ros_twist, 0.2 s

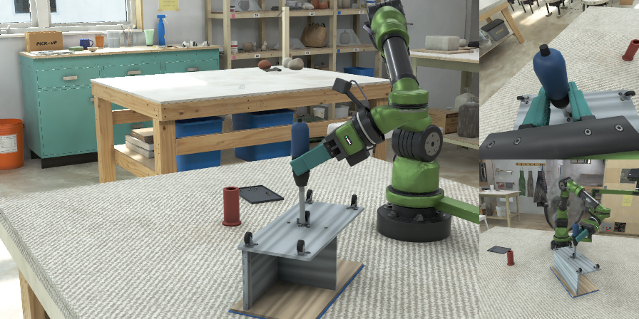R 410 143 245, 58 -63 -53, -74 -67 -2, 33. Camera 1087 1149 540, -46 -85 -23, -88 48 -2

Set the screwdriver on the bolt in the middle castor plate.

twist: {linear: {x: -0.004, y: -0.003, z: 0.046}, angular: {x: 0.00, y: 0.00, z: 0.00}}
gripper: {position: 0.023}
